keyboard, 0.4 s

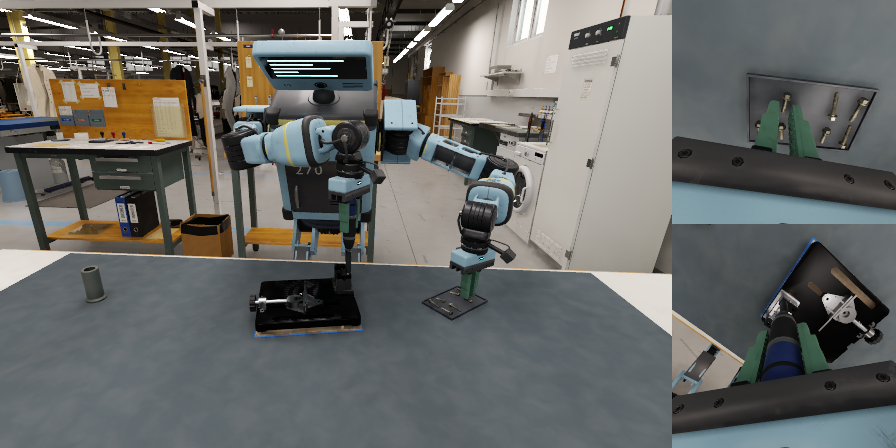R 35 297 831, 0 100 0, -56 0 -83, 31. L 349 483 841, 0 100 0, -87 0 -49, 13. Base. Camera 1271, 0 33 94, 100 -1 0

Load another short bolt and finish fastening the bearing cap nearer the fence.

R> x31 L> f11
